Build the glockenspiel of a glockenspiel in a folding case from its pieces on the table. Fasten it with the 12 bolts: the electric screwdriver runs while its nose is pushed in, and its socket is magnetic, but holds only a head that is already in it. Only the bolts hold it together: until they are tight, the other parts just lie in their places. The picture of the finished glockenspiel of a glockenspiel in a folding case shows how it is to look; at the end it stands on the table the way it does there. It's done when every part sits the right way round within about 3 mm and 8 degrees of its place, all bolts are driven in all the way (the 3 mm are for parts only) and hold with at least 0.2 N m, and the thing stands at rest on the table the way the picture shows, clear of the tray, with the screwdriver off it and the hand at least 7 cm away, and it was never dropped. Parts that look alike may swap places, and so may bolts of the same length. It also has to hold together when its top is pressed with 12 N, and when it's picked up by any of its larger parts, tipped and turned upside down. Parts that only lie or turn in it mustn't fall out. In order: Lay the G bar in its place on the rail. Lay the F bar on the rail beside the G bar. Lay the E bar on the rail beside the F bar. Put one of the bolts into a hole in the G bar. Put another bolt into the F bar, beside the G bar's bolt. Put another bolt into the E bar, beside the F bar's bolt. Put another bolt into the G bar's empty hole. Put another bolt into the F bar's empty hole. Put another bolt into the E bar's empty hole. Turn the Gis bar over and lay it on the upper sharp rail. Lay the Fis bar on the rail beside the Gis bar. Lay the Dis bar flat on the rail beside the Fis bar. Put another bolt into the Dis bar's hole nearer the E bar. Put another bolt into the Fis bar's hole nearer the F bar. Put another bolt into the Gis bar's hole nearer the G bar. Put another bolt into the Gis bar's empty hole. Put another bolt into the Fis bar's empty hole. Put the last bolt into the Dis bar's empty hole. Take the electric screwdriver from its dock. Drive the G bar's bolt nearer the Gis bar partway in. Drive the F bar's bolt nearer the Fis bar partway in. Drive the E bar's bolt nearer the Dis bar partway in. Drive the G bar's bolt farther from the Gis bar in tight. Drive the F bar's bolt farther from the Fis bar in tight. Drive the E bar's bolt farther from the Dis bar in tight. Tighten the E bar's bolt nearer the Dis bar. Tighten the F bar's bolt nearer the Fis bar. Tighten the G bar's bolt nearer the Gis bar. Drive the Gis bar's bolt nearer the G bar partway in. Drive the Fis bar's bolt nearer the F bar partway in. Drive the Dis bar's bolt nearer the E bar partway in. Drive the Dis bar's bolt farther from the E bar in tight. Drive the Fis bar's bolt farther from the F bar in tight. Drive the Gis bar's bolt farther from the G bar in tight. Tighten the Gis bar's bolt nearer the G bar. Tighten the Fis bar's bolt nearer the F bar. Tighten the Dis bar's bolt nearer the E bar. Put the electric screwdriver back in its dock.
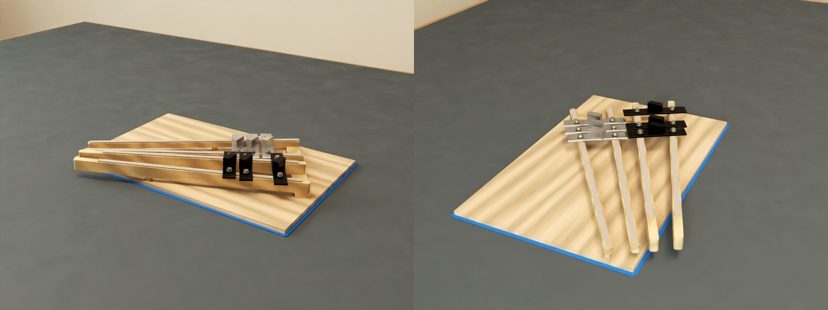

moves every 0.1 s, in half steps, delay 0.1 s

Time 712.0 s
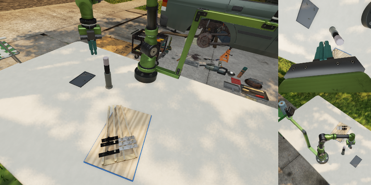C544 R448583400499600500592501538006e516511435

R551510428500462500500
R550520433500464500500
R550532440498466499500
R549544447498468499500
R550552453500470500500
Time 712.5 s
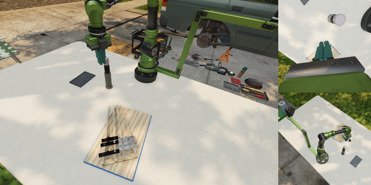C544 R462586381500600500574500568006e517511433

R552556457500470500500
R555558459500470500500
R555558462500472500500
R555558462498472499500
R556558465498472499500
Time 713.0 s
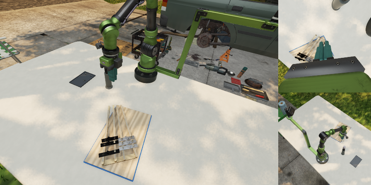C544 R476602370500600500552500586006e515511428

R559558467500472500500
R559560467500470500500
R559560467498470499500
R560560466498472499500
R560560463499472502500
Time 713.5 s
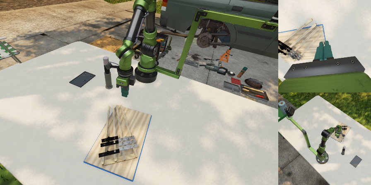C544 R492618360501600500526500597006e512514419

R557558463499472502500
R550554465498476499500
R541550471498482499500
R526542480500488500500
R514532488500492500500
